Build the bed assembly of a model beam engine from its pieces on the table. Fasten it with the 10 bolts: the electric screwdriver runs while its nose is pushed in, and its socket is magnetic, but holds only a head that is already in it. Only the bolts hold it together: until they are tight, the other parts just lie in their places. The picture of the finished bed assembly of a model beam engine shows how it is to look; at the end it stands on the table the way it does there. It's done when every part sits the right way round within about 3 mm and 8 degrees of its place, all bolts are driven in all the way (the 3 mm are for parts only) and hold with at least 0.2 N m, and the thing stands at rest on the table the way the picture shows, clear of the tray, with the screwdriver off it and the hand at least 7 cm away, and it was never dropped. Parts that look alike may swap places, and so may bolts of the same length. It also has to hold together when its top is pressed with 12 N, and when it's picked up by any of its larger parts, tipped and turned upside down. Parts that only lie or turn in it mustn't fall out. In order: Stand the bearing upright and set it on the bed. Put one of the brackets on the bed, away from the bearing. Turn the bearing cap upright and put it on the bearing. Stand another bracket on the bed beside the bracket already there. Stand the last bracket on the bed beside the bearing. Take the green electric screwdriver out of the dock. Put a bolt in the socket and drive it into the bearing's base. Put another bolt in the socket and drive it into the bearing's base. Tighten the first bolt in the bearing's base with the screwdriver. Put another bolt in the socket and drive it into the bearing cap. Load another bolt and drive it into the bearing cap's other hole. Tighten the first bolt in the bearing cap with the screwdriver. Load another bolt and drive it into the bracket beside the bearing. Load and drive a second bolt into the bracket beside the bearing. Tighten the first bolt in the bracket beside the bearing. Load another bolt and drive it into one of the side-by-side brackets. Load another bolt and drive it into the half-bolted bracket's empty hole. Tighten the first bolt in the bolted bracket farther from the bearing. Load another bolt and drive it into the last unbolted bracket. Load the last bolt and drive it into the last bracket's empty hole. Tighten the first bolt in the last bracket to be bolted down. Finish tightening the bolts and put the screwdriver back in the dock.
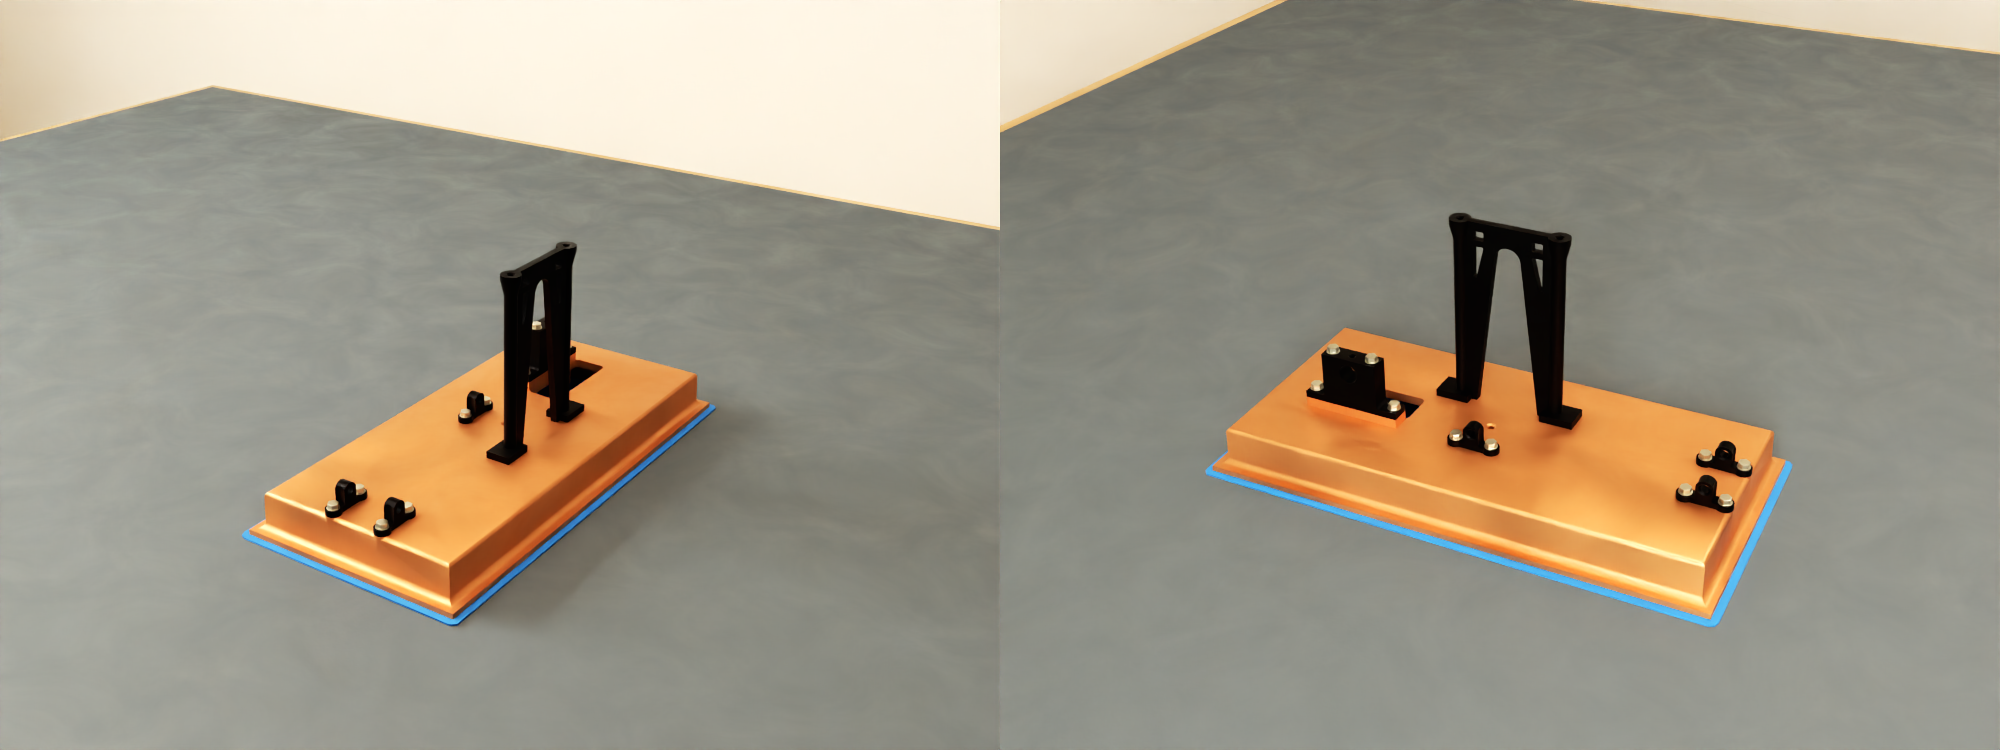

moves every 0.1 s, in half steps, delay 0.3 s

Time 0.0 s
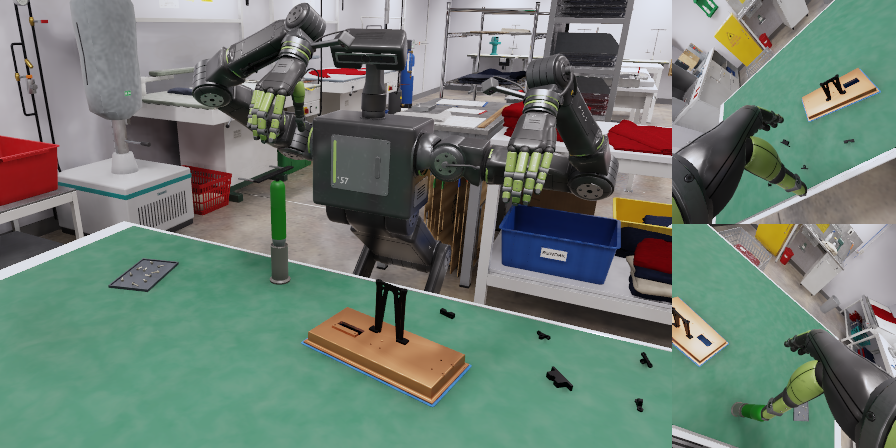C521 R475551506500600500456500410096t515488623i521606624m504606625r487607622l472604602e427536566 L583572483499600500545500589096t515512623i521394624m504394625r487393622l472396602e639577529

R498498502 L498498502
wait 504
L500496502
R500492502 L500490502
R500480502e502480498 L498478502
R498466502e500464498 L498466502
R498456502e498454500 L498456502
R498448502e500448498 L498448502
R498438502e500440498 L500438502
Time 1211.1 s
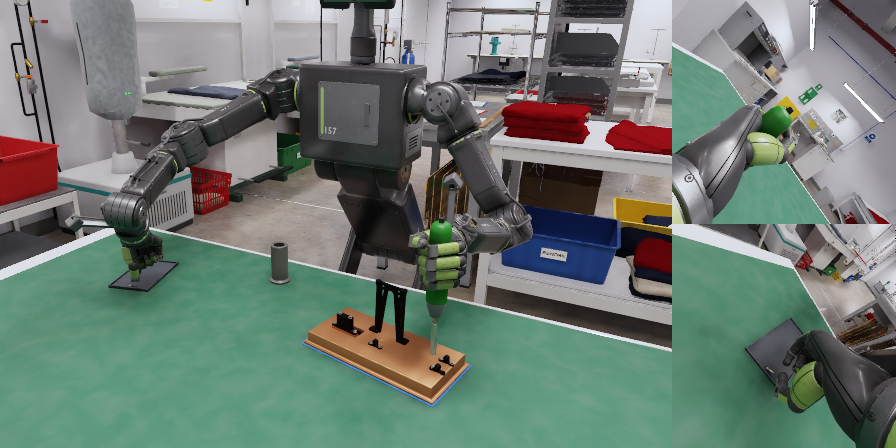C521 R391636512500600500482500598003t518534607i518560608m506544574r490540566l478539560e410570558 L526580423415493448447513584000t535437603i520464570m505465569r491469565l478470563e596608528

R492518499
R496516501 Lm500488490
R500510502498500500500
R499504504
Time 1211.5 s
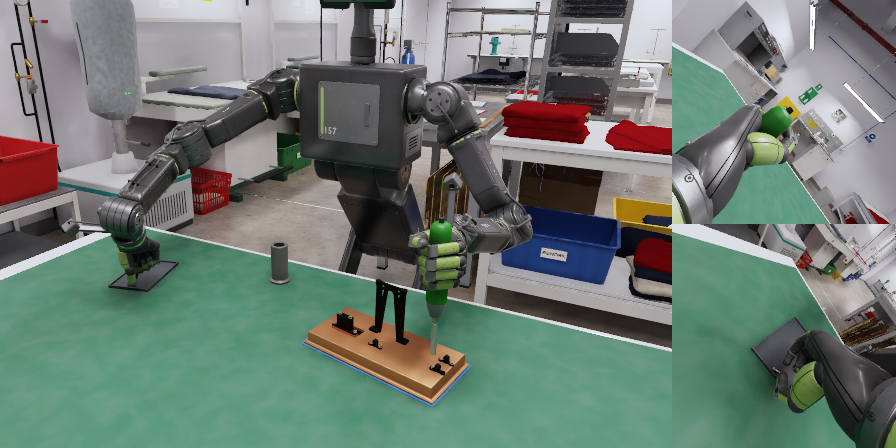C521 R389639511500600500483500599003t518534607i518560608m506544574r490540566l478539560e414571555 L526580423415493448447513584000t535437603i520464570m505465569r491469565l478470563e596608528

R499500504
hold
Rt500505500i500495500
hold
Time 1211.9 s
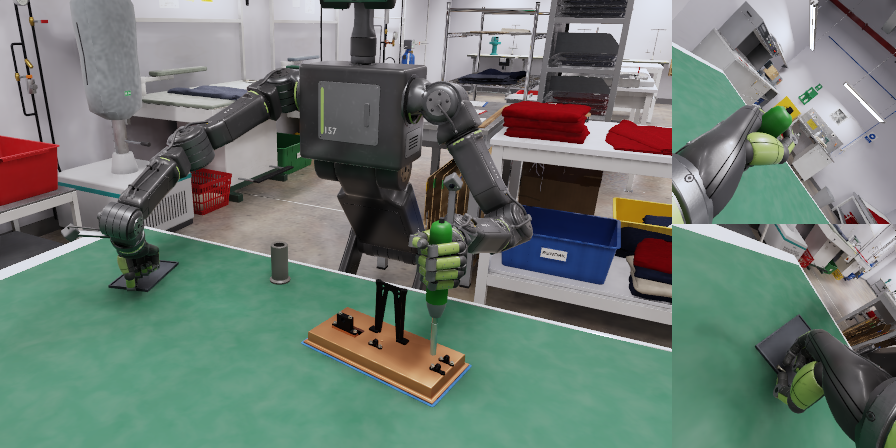C521 R389641511500600499483501599003t518534607i518560608m506544574r490540566l478539560e414571555 L526580423415493448447513584000t535437603i520464570m505465569r491469565l478470563e596608528

hold
Ri501495500
Ri501495500
Rt500501500 Lm500489489
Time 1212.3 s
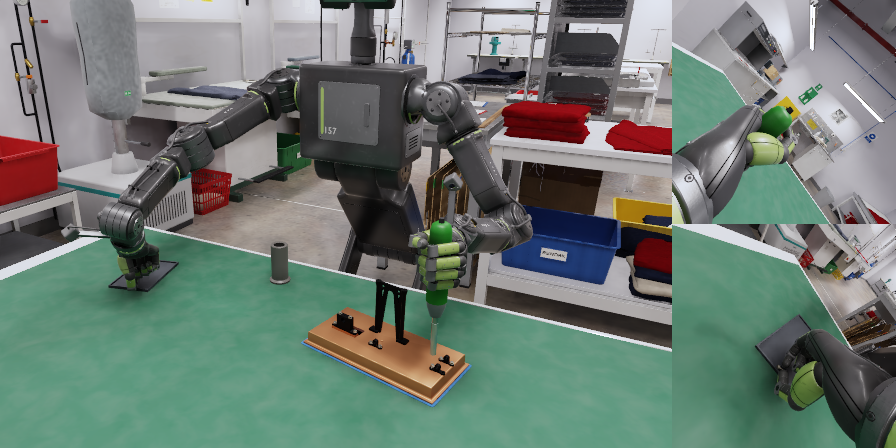C521 R389641511500600499483501599000t518538607i519556608m506544574r490540566l478539560e414572555 L526580423415493448447513584000t535437603i520464570m505465569r491469565l478470563e596608528

Rt500504500i500499500
hold
R499500504500498500500t500501498i500497498m500500499r500500499l501500499
R497500506500488500500t500501498m500500497r500501498l501500498
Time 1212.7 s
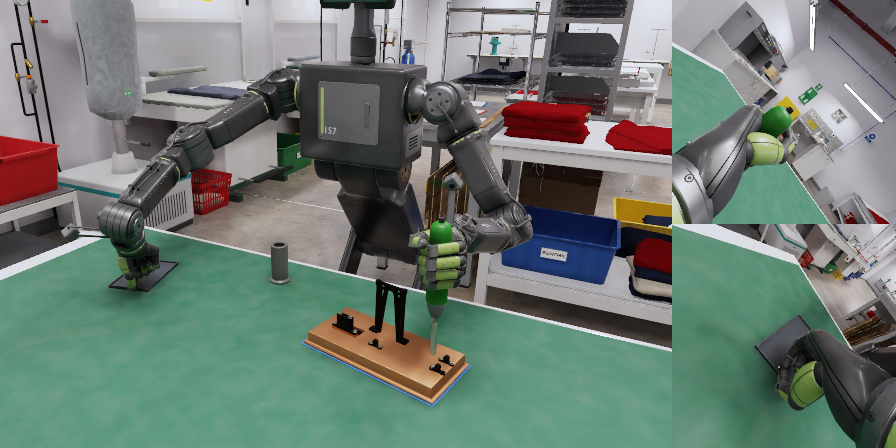C521 R389641511500600499483501599000t518539607i519553608m506544574r490540566l478539560e414572555 L526580423415493448447513584000t535437603i520464570m506465569r491469565l478470563e596608528

R497498508500478500500r500500497l501500497
R497498508500470500500m500500497 Lm500488490
R494498509500464500500m500500498r500500498l500500498e474494522
R494498509500464500500r500501498
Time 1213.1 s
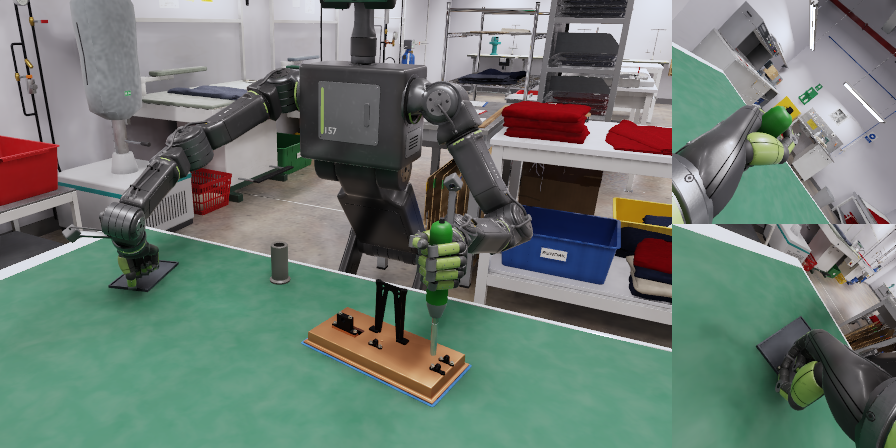C521 R388641511500600499475500597000t517540606i519552608m507544572r490540564l479539558e412572557 L526580423415493448447513584000t535437603i520464570m506466569r491469565l478470563e596608528

R495498507500464500500m500500499
R497498508500462500500
R497498508500464500500
R495498507500464500500 Lm499488490
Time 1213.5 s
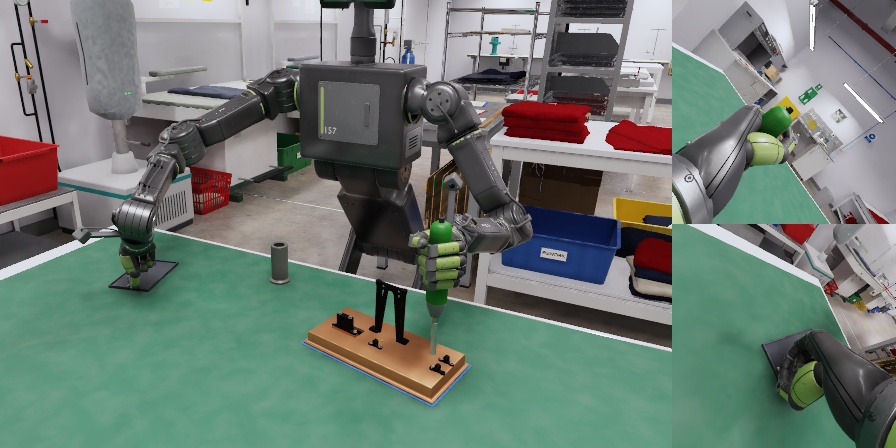C521 R387641512500600500449500586000t517540606i519552608m507544570r490541562l479540556e406571563 L526580423415493448447513584000t535437603i520464570m506465569r491469565l478470563e596608528

R495498507500464498500
R495498507498464500500
R495498507498464500500e479486525
R495498507500464500500
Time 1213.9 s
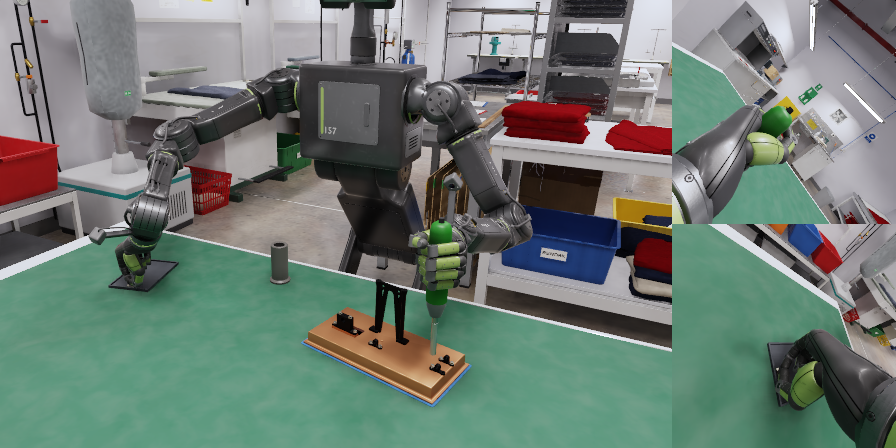C521 R386641513500600500427500569000t517540606i519552608m507544570r490541562l479539556e402570569 L526580423415493448447513584000t535437603i520464570m505465569r491469565l478470563e596608528

R495496505500464500500
R495498507500464500500
R495498505500462500500
R495498505500464500500
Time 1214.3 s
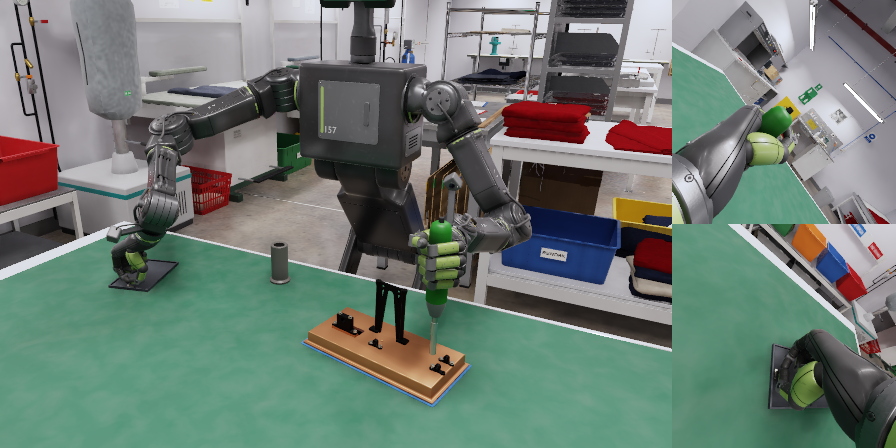C521 R385641514500600500411500546000t517540606i519552608m507544570r490541562l479539556e397567575 L525580423415493448447513584000t535437603i520464570m505465569r491469565l478470563e596607528

R495498507498468500500
R495498505498472500500
R497498506500478500500 Lr498488489
hold
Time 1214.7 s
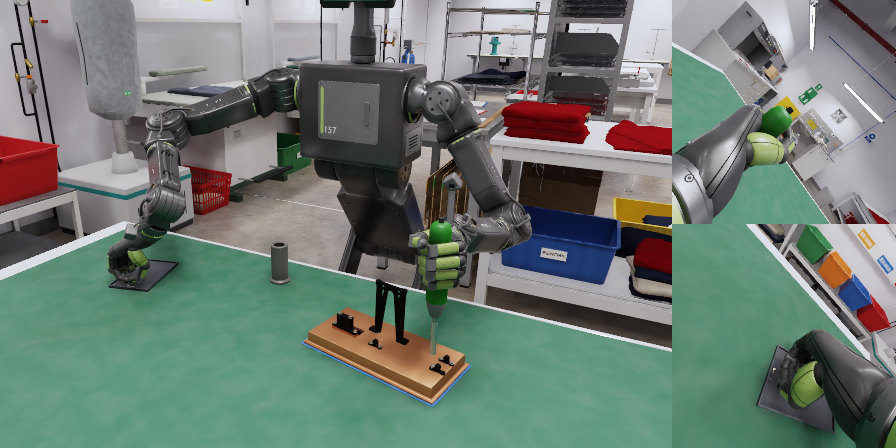C521 R384641515500600499402500520000t517540606i519552608m507544570r490541562l479539556e393566581 L525580423415493448447513584000t535437603i520464570m505465569r491469565l478470563e596607528

R500498502500498500500t500501500
Rt500499500i500501500m500500501r500500501l500500501
Rt500496500i499505500m500500502r500500502l500500502
Rt500494501i499508500m500499504r500499504 Lm500489489
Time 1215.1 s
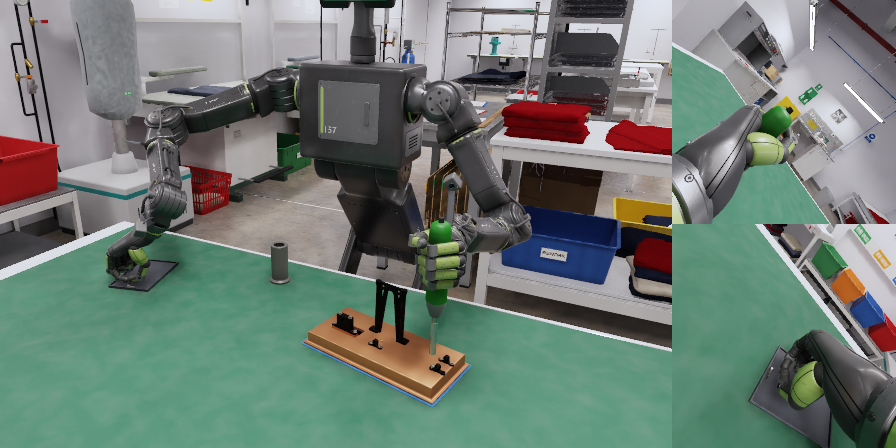C521 R383641516500600500400500510000t517540606i519552608m507544570r490541562l479539556e392565584 L525580424415493448447513584000t535437603i520464570m505465569r491469565l478470563e596607528

Rt500495500i499507500l500500502
Rm499500502r500500502
Rt500499500m499501501r500500501
Rl501500501 Lm500488490
R500496502
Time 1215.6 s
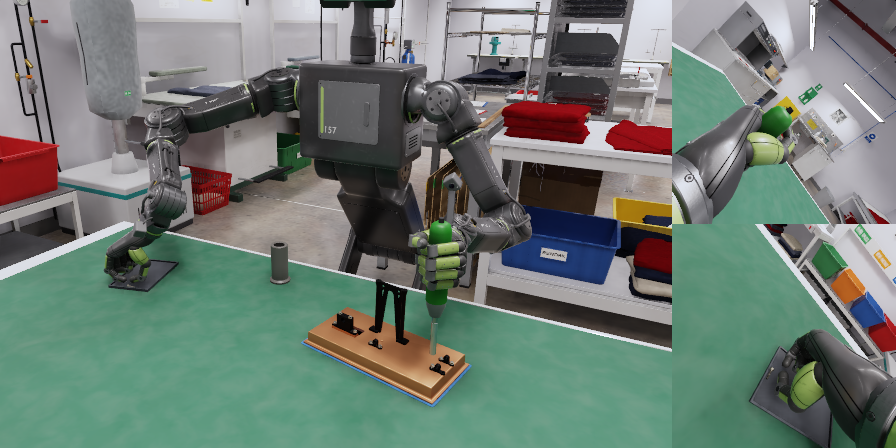C521 R383641516500600500401500510001t517535606i518558608m507543573r490540565l478539558e392565584 L525580423415493448447513584000t535437603i520464570m505466569r491469565l478470563e596607528

R500488502
R502480502e494486501
R501476508
R500476512
R502480513 Lr499487489
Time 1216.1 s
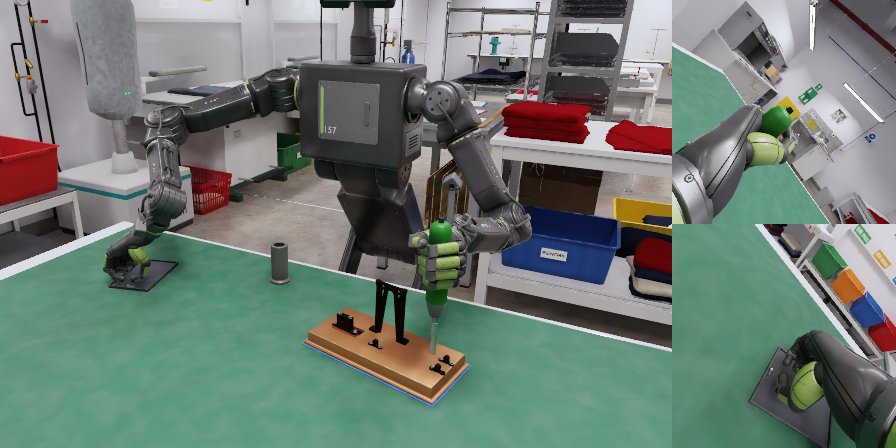C521 R383640516500600500401500510003t517534606i518560608m506544574r490540566l479539559e392565584 L525580423415493448447513584000t535437603i520464570m506465569r491469565l478470563e596607528

R502488513
R501494508
hold
hold
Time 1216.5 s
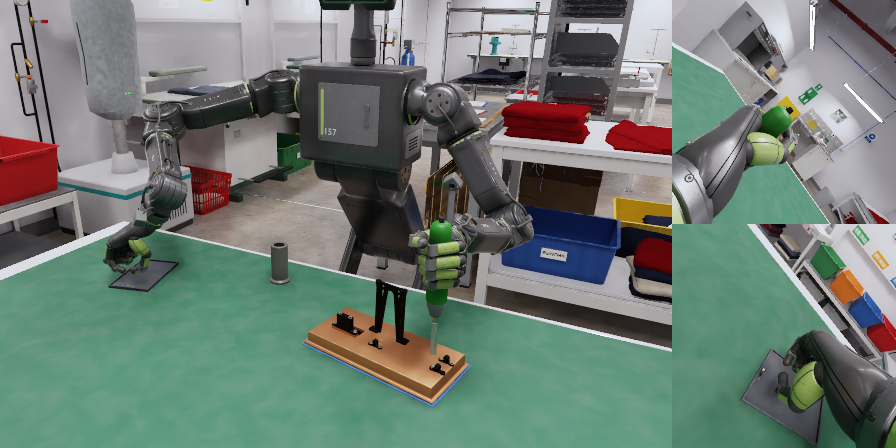C521 R384636517500600499401500510003t517534606i518560608m506544574r490540566l479539559e390562586 L526580424415493448447513584000t535437603i520464570m506465569r491469565l478470563e597608527

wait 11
Lm499488490
hold
Li500492486
hold
hold
hold
hold
Ll501490485
hold
Li501492486
hold
hold
Lm500488490
Ll500491485
hold
hold
hold
hold
hold
hold
hold
Lm500489489
hold
hold
hold
hold
Li501493486
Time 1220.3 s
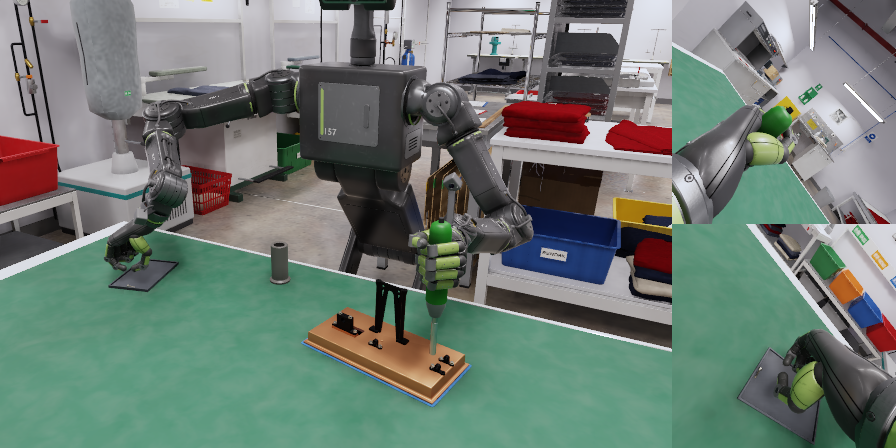C521 R384635518500600500401500510003t517534606i518560608m506544574r490540566l479539559e390562586 L525580423415493448447513584000t535437603i520464570m506466569r491469565l478470563e597608527

Lm500488490
hold
hold
hold
Lr498488489
hold
hold
hold
hold
Lm499488490
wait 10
Lr499487489
hold
hold
Lm500488490
hold
hold
hold
hold
hold
hold
hold
hold
Lm500489489
hold
hold
hold
hold
R505492497499500496500
R513484486498500487500 Lm500488490
R520476471498500479500
R528470458495502473500
R531468455494500468500
R528470458492494468500
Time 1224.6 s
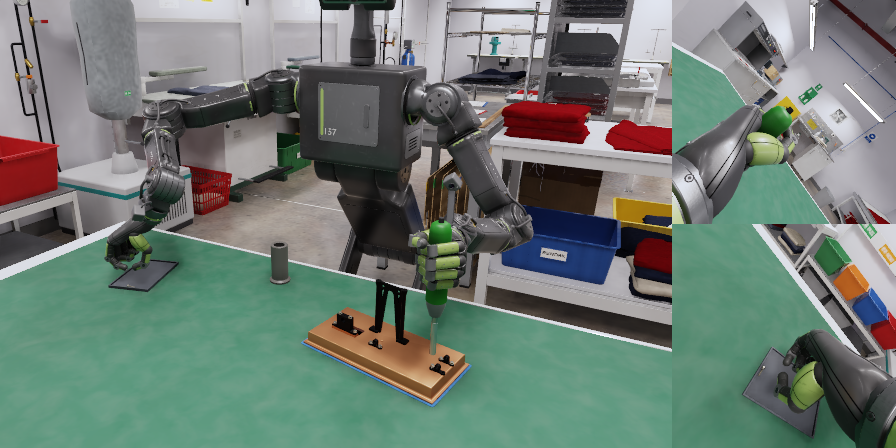C521 R387632515509600499401509510003t517534606i518560608m506544574r490540566l479539559e390561585 L525580424415493448447513584000t535437603i520464570m506465569r491469565l478470563e597608527

R523474465489486470500
R517482473487482471500
R510488479486478477500e496496511 Lm499488490
R507490483485474481500
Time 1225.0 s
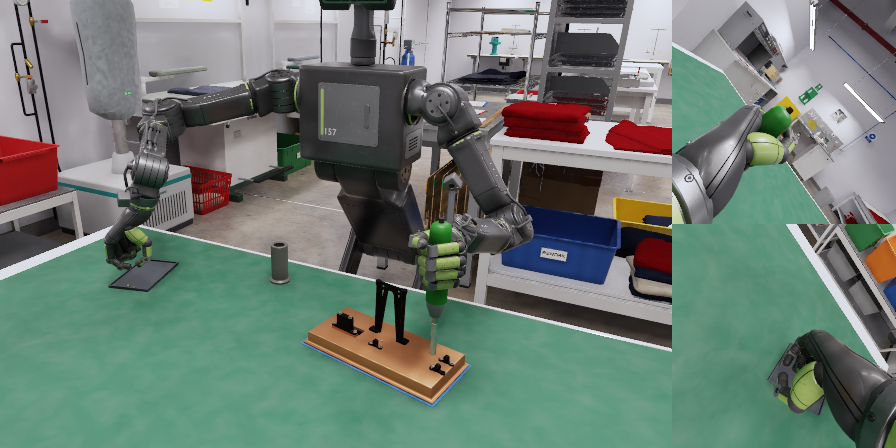C521 R393626505533594494406533504003t517534606i518560608m506544574r490540566l479539559e391560583 L525580423415493448447513584000t535437603i520464570m506465569r491469565l478470563e597608527

R502492488482472485500
R495496495481472491500
R490496498482470497500
R487498502482470501500
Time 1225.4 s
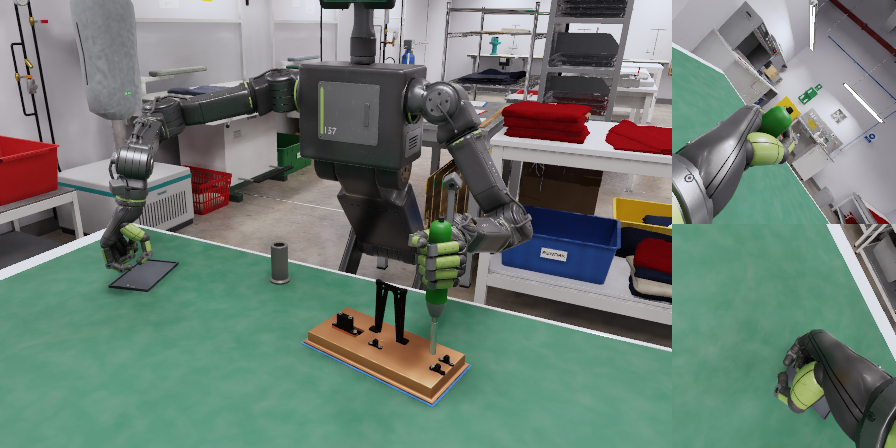C521 R396624500548587491413546482003t517534606i518560608m506544574r490540566l479539559e390560586 L525580423415493448447513584000t535437603i520464570m505465569r491469565l478470563e596608528

R487500504481470503500
R487500506483470505500
R486502508484470509500
R488504510486470512500
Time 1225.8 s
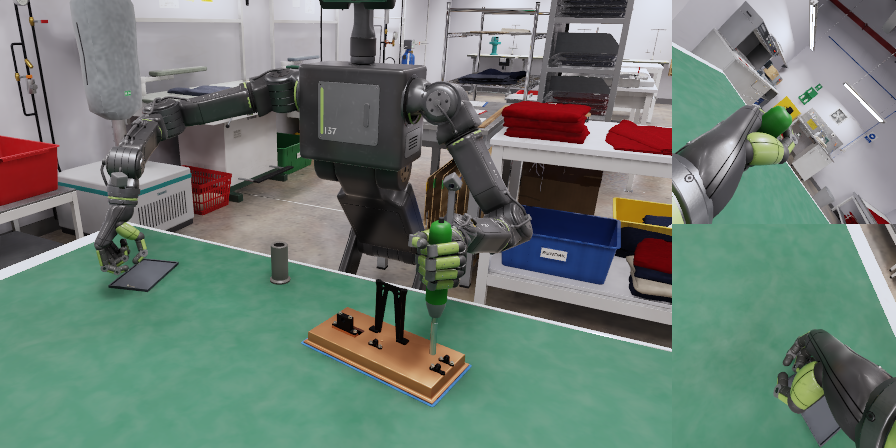C521 R393624500550586491420542457003t517534606i518560608m506544574r490540566l479539559e389561592 L525580424415493448447513584000t535437603i520464570m505465569r491469565l478470563e596608528

R488506512487470514500
R488506512489470516500
R485508514489470516500
R485508514491472517500 Li501492486
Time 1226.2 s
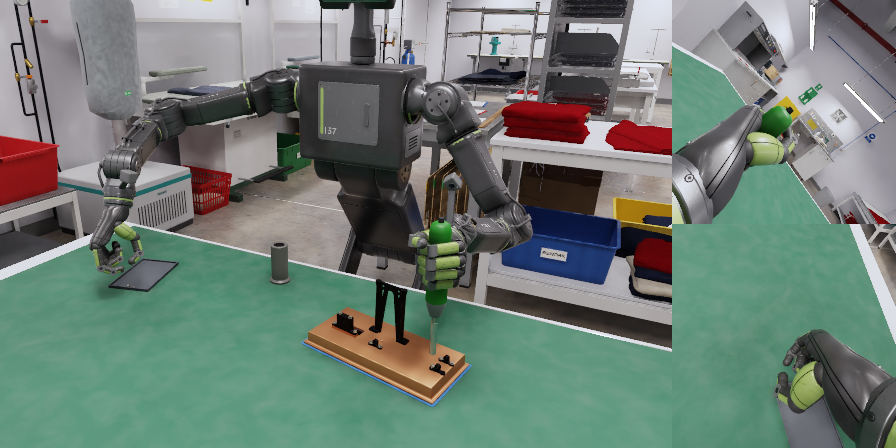C521 R390625501546589493429532437003t517534606i518560608m506544574r490540566l479539559e388562596 L525580424415493448447513584000t535437603i520464570m505465569r491469565l478470563e596608528

R487510514492472519500e497496514
R491512515492472519500
R496512513494472519500 Lm500489490
R497512516496470522500
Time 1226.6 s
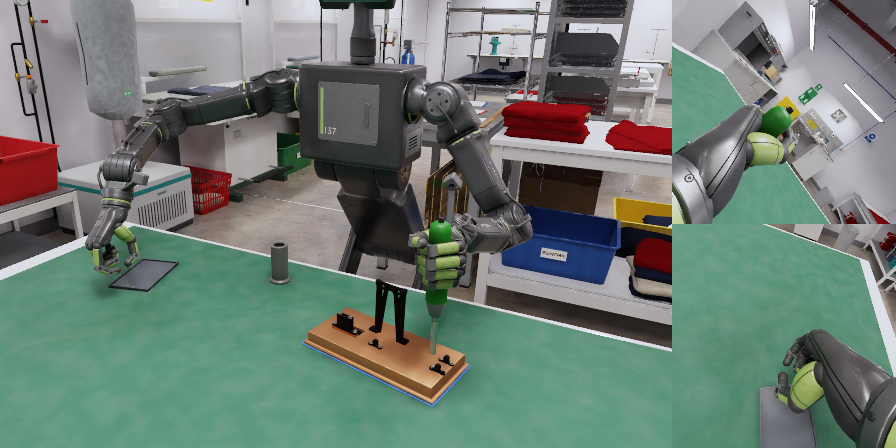C521 R387628504535594495442518421003t517534606i518560608m506544574r490540566l479539559e387562601 L525580424415493448447513584000t535437603i520464570m505465569r491469565l478470563e596608528

R497512516496470522500
R495512515498472520500
R497512514498474520500
R497512514498474520500
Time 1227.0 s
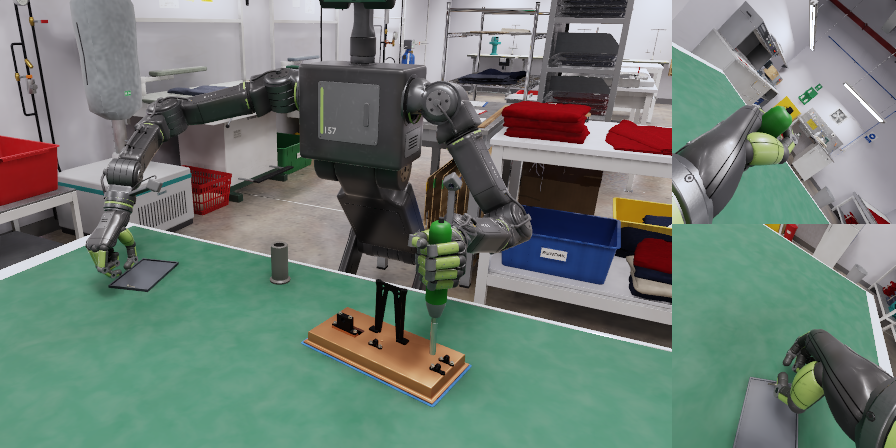C521 R385631507518598499462506408003t517534606i518560608m506544574r490540566l479539559e387562605 L525580424415493448447513584000t535437603i520464570m505465569r491469565l478470563e596608528

R497510514499478518500
R498508512500484512500
R501504508501490508500
hold
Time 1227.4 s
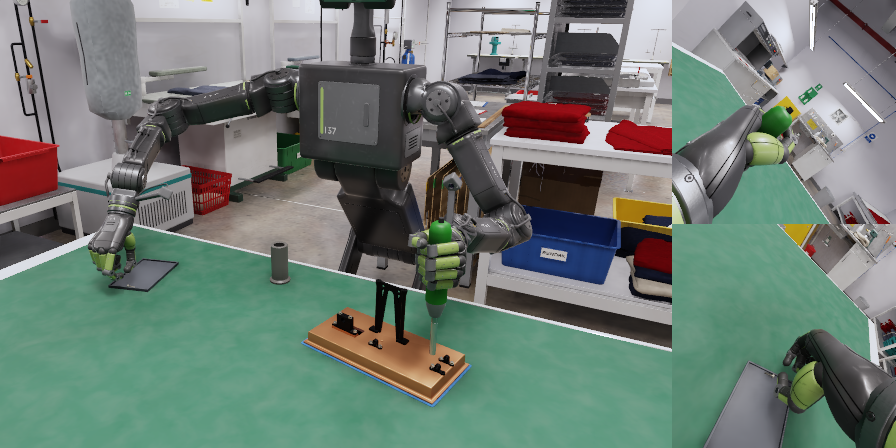C521 R383634510505600500478501402003t517534606i518560608m506544574r490540566l479539559e387562606 L525580424415493448447513584000t535437603i520464570m505465569r491469565l478470563e596608528

hold
hold
hold
hold
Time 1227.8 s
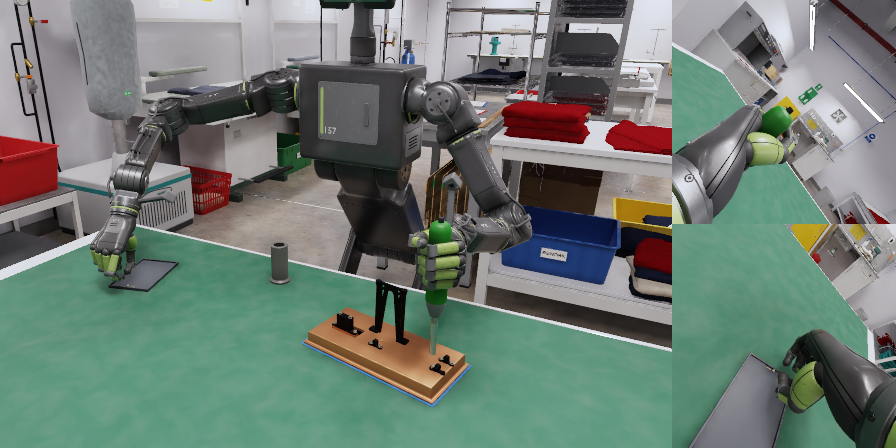C521 R383635511500600500484500401003t517534606i518560608m506544574r490540566l479539559e387562607 L525580424415493448447513584000t535437603i520464570m505465569r491469565l478470563e596608528

Lr498488489
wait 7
R502500502
R508508501500506500500
R514514501498514500500 Lm500489489
R514518501498514500500
R510518502498510500500
R506514503
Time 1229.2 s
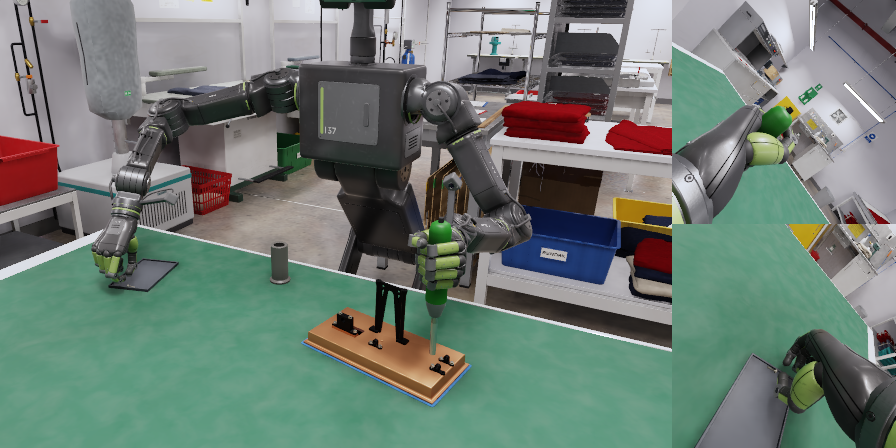C521 R384637511500600500481500402003t517534606i518560608m506544574r490540566l479539559e387563607 L525580424415493448447513584000t535437603i520464570m505465569r491469565l478470563e596608528

R502510502 Lm500488490
Lr499487489
Li500492486
Rt500501500
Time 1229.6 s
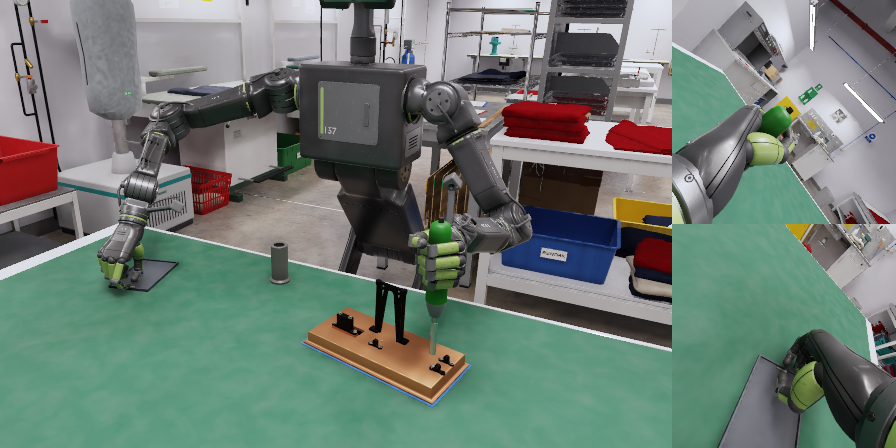C521 R386641511501600499475499403003t517534606i518560608m506544574r490540566l479539559e387565606 L525580424415493448447513584000t535437603i520464570m506466569r491469565l478470563e596608528

Rt500505500
hold
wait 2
R502498502 Li501492486m499488490
Rt500497500
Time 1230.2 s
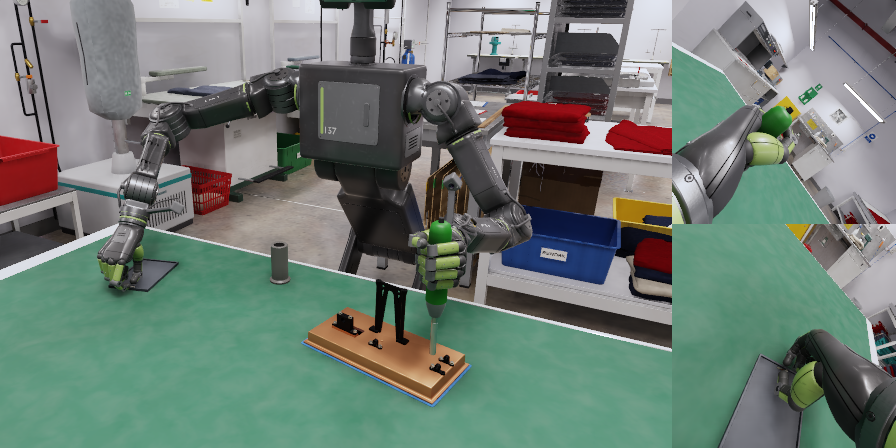C521 R386641511501600499475499403000t517538606i518560608m506544574r490540566l479539559e388566606 L525580424415493448447513584000t535437603i519464570m506465569r491469565l478470563e596608528

Rt500498499i500498499m500500499r500500498l500500499
Rm500500497r500500497l500500498
Rt500501499i500497499l500500497
Ri500498500m500500497r500501498
Rr500501498
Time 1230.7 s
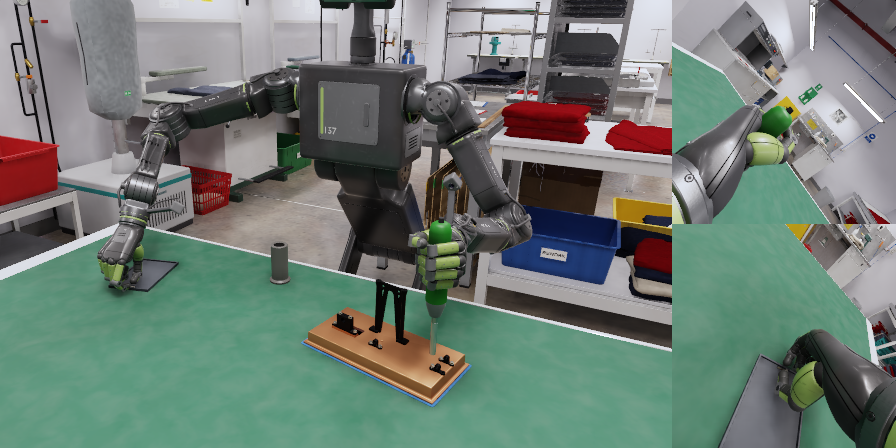C521 R386641511501600499475499403000t517537606i518559607m506544573r490540565l479539558e388566606 L525580424415493448447513584000t535437603i520464570m505465569r491469565l478470563e596608528

hold
Rm500500499
hold
hold
Ri500499500
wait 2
Lm500489489
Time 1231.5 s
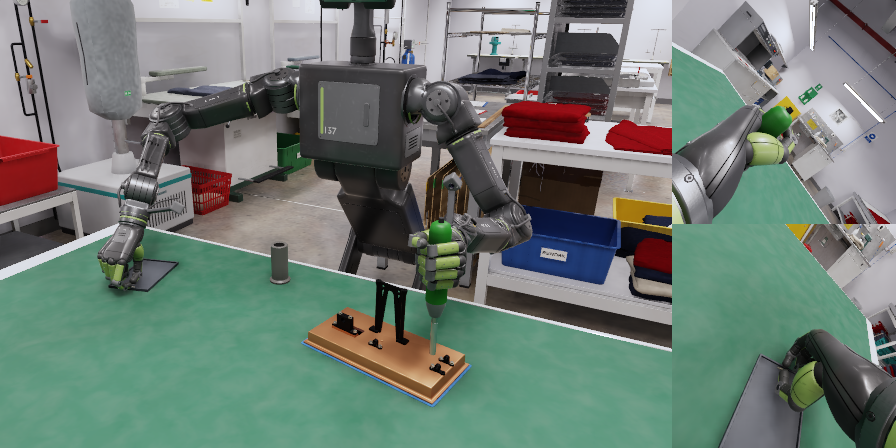C521 R386641511501600499475499403000t517538605i519557607m506544569r490541562l479539556e388566606 L525580424415493448447513584000t535437603i520464570m505466569r491469565l478470563e596608528

Rt500501500
hold
hold
hold
Lm500488490
hold
hold
hold
hold
hold
hold
Li501493486
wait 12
Lm499488490
hold
hold
Lr498488489
hold
hold
hold
hold
hold
R500498502500494500500
R499498504500482500500e497488495
R499498504500472500500 Lm500488490
R499498504500468500500
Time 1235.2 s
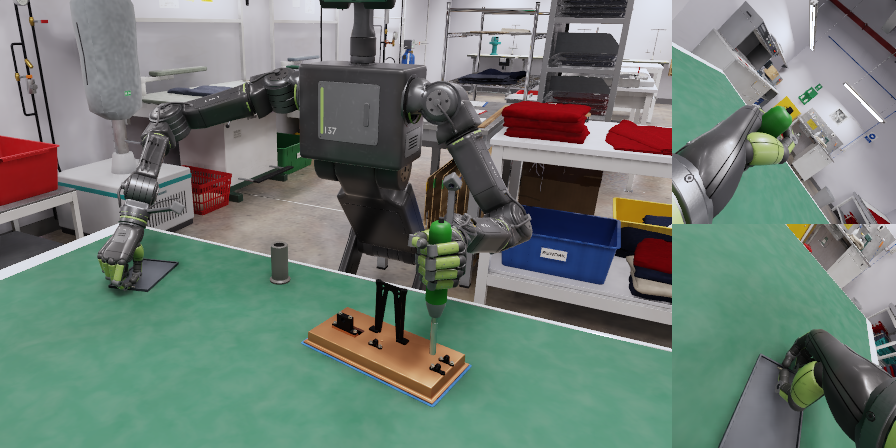C521 R386641511501600499477499403000t517539605i519556607m506544569r490541562l479539556e388566606 L525580424415493448447513584000t535437603i520464570m505465569r491469565l478470563e596608528

R499498504500464500500
R499498504500462500500
R499498504500462500500
R501498504500462500500
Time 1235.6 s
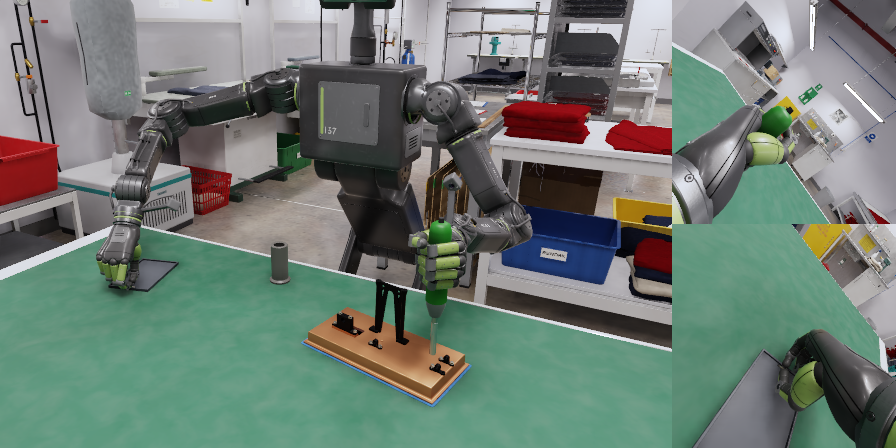C521 R386641511501600500500500400000t517539605i519556607m506544569r490541562l479539556e387563605 L525580424415493448447513584000t535437603i520464570m505465569r491469565l478470563e596608528

R501498504498462500500 Lr499487489
R501498504498464500500
R499498504500464502500
R499498504500462502500i500499500
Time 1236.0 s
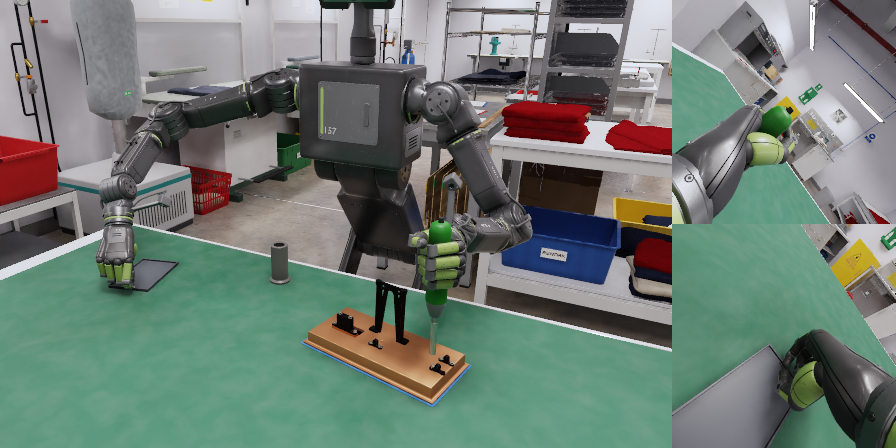C521 R385641512501600499529499404000t517539605i519556607m506544569r490541562l479539556e388566604 L525580424415493448447513584000t535437603i520464570m505465569r491469565l478470563e596608528

R499498504500462500500
R501498504500462500500 Lm500489489
R501498506500464500500
R501498504500464500500
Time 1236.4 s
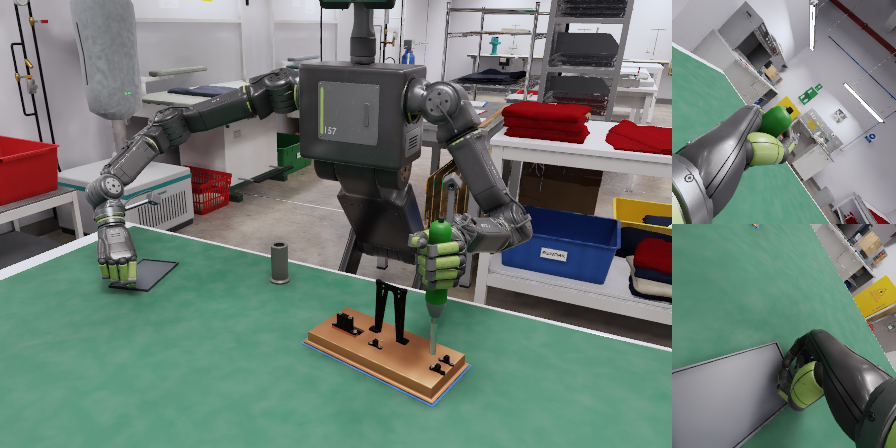C521 R385641512501600499551499414000t517539605i519556607m506544569r490541562l479539556e389568601 L525580424415493448447513584000t535437603i520464570m505465569r491469565l478470563e596608528

R501498504500464500500
R499496504500466500500e510498459
R497496504500470500500
R499498504500474502500 Lm500488490
